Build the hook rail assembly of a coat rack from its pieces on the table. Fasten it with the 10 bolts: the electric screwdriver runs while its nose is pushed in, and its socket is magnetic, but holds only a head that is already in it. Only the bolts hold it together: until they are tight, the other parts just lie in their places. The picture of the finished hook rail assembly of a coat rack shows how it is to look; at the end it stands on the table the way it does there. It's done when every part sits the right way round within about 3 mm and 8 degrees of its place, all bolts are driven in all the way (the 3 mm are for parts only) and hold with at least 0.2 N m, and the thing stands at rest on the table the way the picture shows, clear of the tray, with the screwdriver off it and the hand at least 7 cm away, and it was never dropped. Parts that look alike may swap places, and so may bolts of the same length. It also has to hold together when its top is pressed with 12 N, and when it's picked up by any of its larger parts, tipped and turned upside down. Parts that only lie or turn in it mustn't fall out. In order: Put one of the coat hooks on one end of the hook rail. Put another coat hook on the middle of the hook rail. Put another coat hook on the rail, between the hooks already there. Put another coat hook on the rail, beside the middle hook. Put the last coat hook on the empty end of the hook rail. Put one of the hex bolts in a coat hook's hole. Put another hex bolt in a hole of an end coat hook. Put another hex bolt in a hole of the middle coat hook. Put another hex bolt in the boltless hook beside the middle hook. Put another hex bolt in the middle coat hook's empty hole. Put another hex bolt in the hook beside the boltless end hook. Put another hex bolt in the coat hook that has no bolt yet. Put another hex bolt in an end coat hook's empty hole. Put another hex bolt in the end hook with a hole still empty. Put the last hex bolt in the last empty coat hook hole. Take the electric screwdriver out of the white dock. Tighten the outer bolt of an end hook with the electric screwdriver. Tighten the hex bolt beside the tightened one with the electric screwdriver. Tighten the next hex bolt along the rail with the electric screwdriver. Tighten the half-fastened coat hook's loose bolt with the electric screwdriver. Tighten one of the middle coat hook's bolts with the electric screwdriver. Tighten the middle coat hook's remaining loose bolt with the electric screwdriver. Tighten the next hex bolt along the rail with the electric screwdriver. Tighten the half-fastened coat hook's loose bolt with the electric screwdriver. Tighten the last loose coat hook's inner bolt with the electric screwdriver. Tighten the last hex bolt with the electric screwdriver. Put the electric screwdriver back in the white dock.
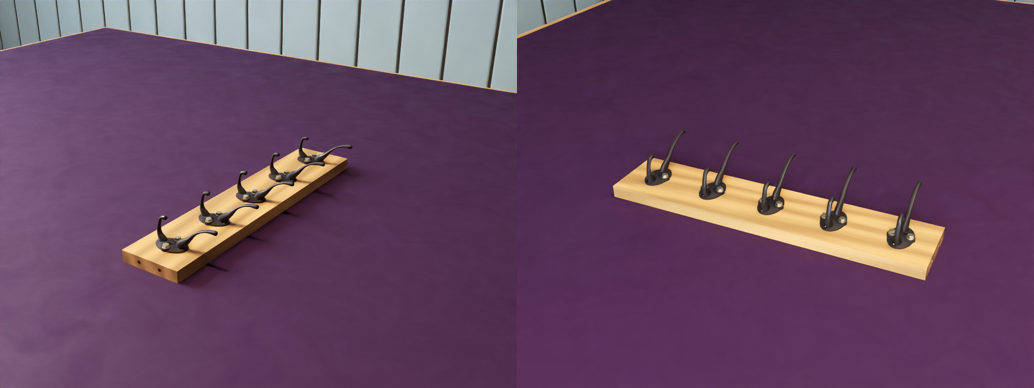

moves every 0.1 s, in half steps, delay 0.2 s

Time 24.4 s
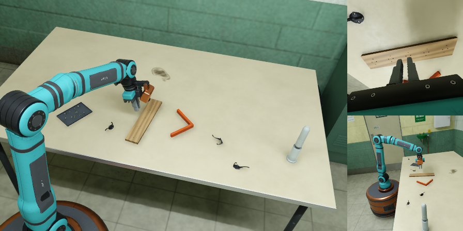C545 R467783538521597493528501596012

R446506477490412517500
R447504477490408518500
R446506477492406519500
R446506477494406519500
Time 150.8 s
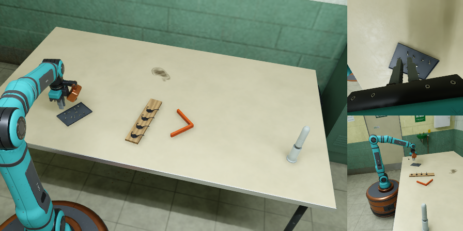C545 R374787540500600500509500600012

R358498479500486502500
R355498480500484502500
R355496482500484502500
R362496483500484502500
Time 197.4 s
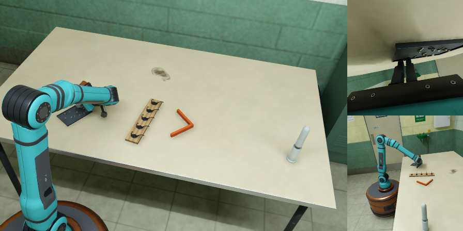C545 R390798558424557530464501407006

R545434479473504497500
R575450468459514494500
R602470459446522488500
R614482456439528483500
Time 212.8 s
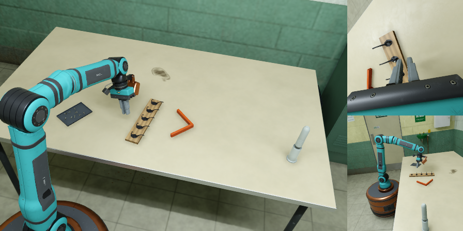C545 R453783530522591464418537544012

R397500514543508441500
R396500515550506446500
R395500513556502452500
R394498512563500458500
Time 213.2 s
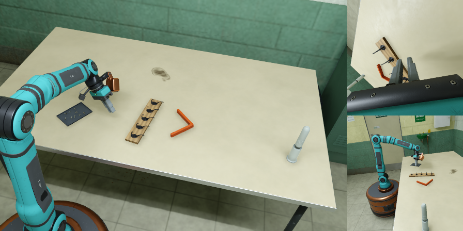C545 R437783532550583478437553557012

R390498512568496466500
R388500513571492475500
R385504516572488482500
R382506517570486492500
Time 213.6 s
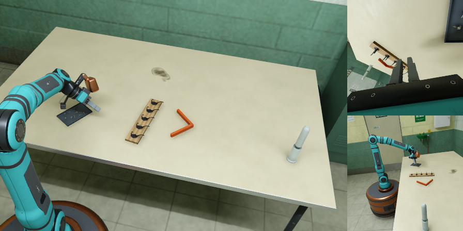C545 R420783535569572504449545573012

R383514515565484499500
R389520509558482506500
R410532506546482511500
R441544505531486511500
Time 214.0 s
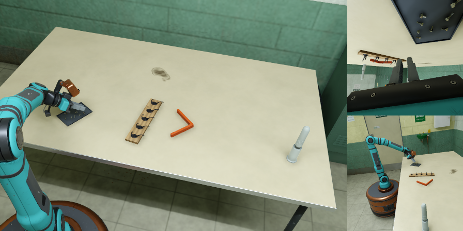C545 R401785538572561534445519582012

R470548503517490510500
R489542502
R497526500
hold
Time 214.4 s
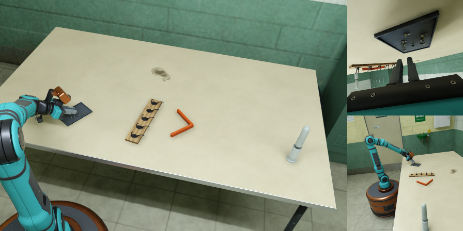C545 R392791539565557549439502579012

hold
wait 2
R500498497
hold
hold
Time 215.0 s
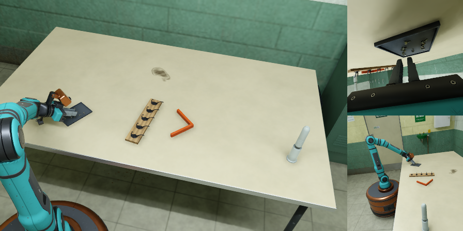C545 R391794539564558550438501579012

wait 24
R503498500
R506500499
R510502503502502501500
R513504505
R515508510502504501500
R519510512
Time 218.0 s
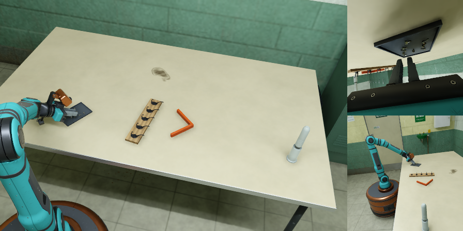C545 R392794539565558550439500579012

R519512512500504500500
R518512509
R514512505
R507512500
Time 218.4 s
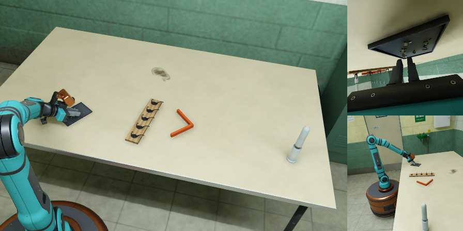C545 R395796541565558549440500580012

R503510500
R501508498
hold
hold
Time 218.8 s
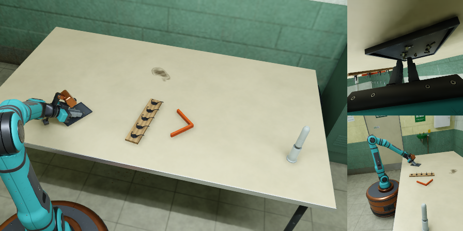C545 R396798542566558548440500580012

hold
R500498497500500500497
hold
R500498497500500500497
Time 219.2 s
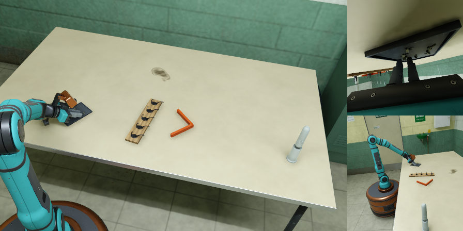C545 R396799542566558548441500580012

hold
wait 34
R501488498
R498474499
R502452497497502498500
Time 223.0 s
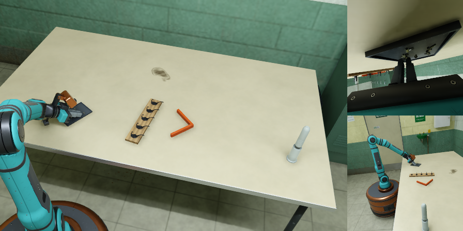C545 R396799542566558548441500580006

R506434495490504493500
R528430486478508489500
R557438472462512487500
R582458461447514492500
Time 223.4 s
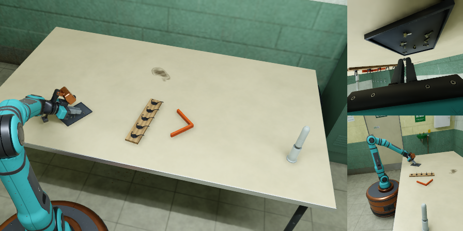C545 R397792542567558546441503581006

R597474455435514496500
R601484454429512505500
R598490457426508514500
R595494457428506522500
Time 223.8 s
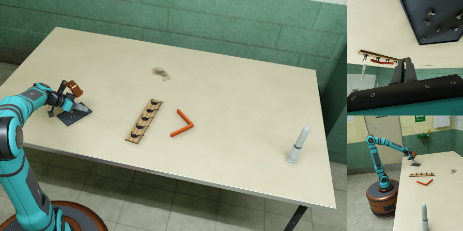C545 R409786536572565524447529580006

R593496459429502529500
R591498460433500538500
R589498459438498545500
R587498457445496553500
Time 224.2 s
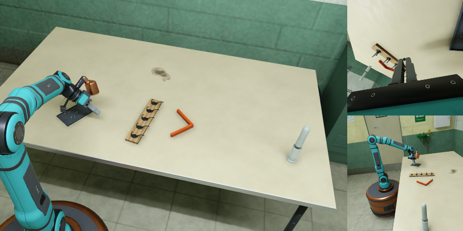C545 R424785530564576495444551565006

R588498456453492557500
R589500459464490562500
R591500461471488566500
R590500462479488565500
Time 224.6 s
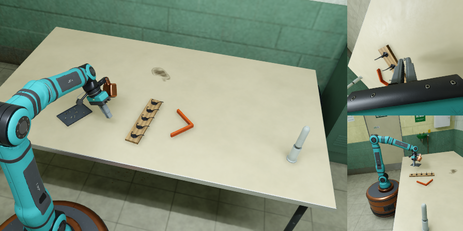C545 R438785524542586472428550548006

R591498463488488564500
R589498463496488560500
R586496463502490554500
R578500465506492545500
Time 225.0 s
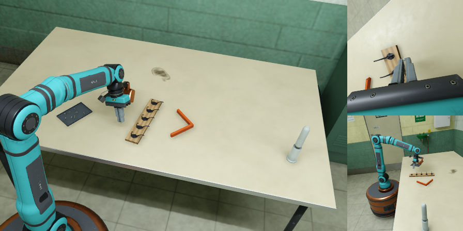C545 R452786518512592463411526538006

R566504467507496534500
R548512475504498522500
R527520486
R512526493
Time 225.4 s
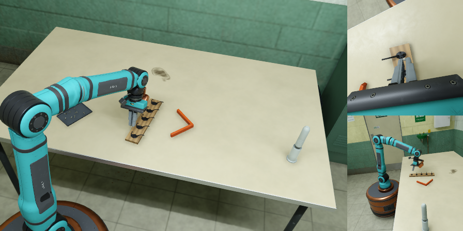C545 R465786513490593466406503534006

R501530497
R499530498
R499528498
R499520498
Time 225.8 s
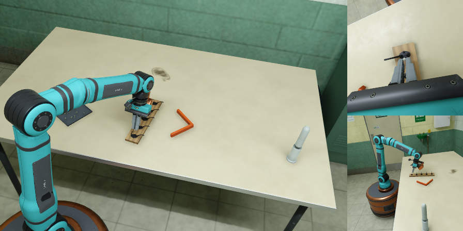C545 R467790511487593466406499534006

R499512498
hold
hold
hold
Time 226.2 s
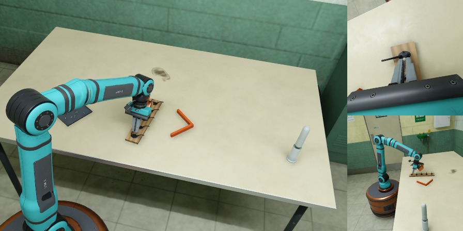C545 R467794511487593466406500534006

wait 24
R497500499
R497504499
R498508501
R500510500
R500510500
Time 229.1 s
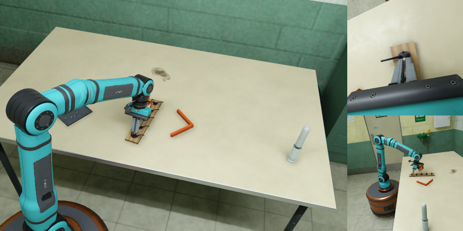C545 R467794511487593466406500534006

hold
R499504498
R499502498
R499504498
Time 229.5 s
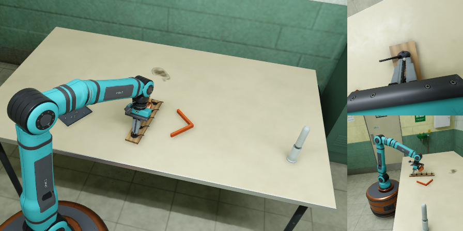C545 R467796512487593466406500534006

hold
R499504498
hold
R499502498
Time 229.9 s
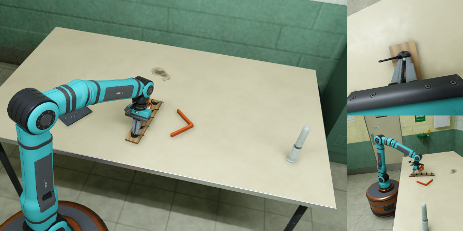C545 R467797511487593466406500534006

hold
hold
hold
hold
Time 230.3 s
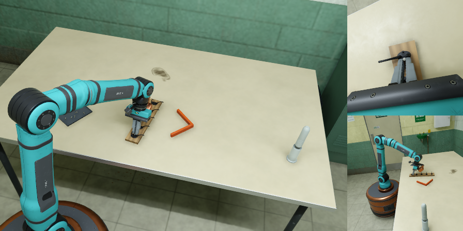C545 R467798511487593466406500534006

hold
hold
hold
hold
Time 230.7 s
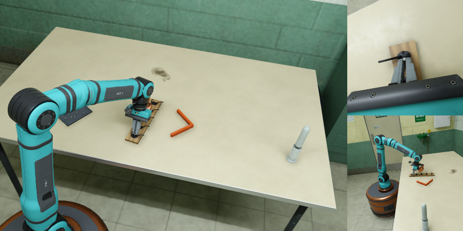C545 R467798511487593466406500534006

hold
hold
hold
hold
hold
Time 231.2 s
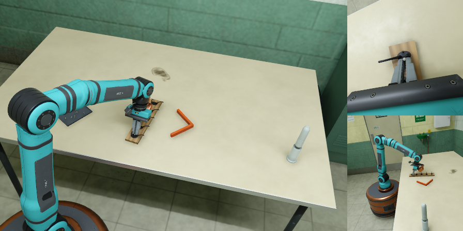C545 R467798511487593466406500534006

hold
R500498500500500500506
hold
hold
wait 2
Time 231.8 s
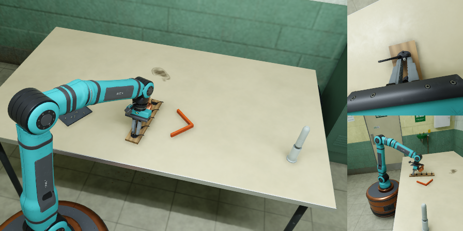C545 R467798511487593466406500534012

R499494498
R500490500
R499484503
R500482504
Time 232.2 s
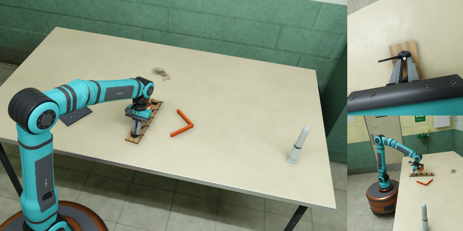C545 R467798511487593466406500534012

R500480506
R501482504
R501486502
hold
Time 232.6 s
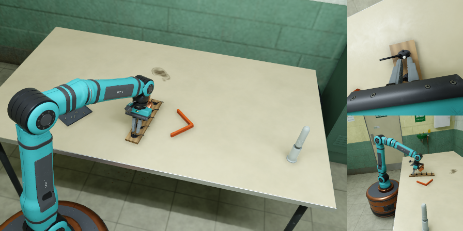C545 R467795512487593466406500534012

R500494500
hold
hold
hold
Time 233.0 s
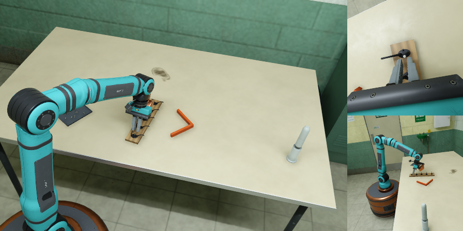C545 R468794513487593466406500534012

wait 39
R499492498
R499480498
R493470503499504496500
R473472512495512491500
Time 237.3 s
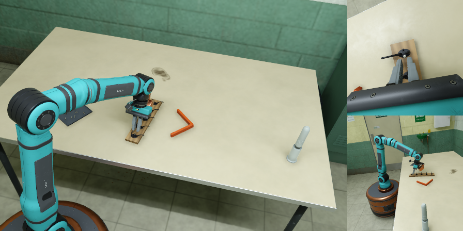C545 R468794513487593466406500534012

R447480524487522483500
R425490534482536475500
R413496542479548466500
R411498541477558458500
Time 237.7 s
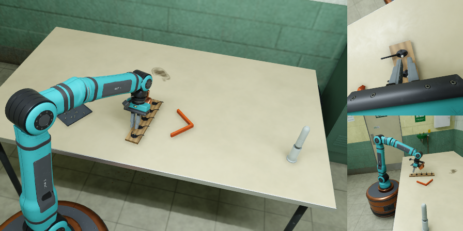C545 R465790514489593464408504539012

R413498541477562453500
R418498540479564449500
R421498540481564446500
R424498537483562444500
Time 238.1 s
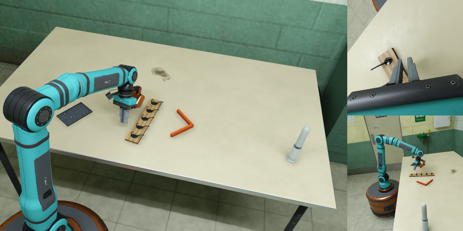C545 R451790521496589455426527561012

R426498535486562440500
R426498534489560439500
R428498534494560435500
R427500535495558433500
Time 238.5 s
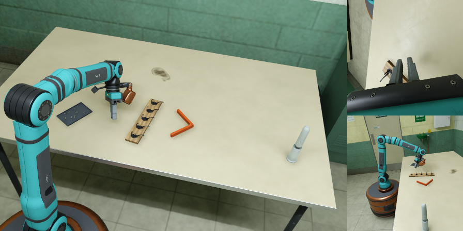C545 R439790527505584446462552577012

R428500536498558431500
R429498534502556430500
R429498534506554429500
R428498534508550430500
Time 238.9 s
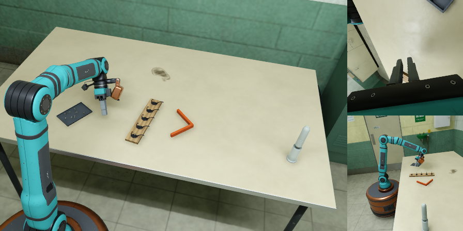C545 R427790533516578440509560580012

R428500536512548430500
R425502538515546429500
R423502540517542431500
R422502538519536436500
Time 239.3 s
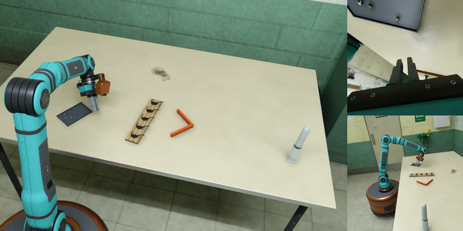C545 R416790539528572436552545573012

R428504536518530445500
R437508530514522457500
R451510522511514470500
R468514513
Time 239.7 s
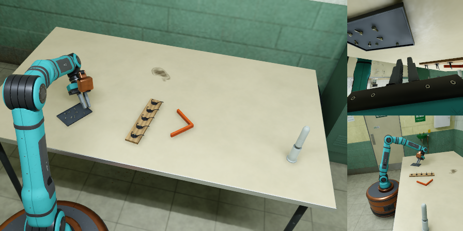C545 R404791545539566436577515562012

R484512506
R493508500501502498500
hold
hold
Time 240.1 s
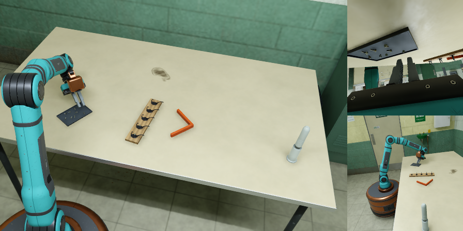C545 R398793548544563436582501558012

hold
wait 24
R502498497
R505500493498498499500
R507502490
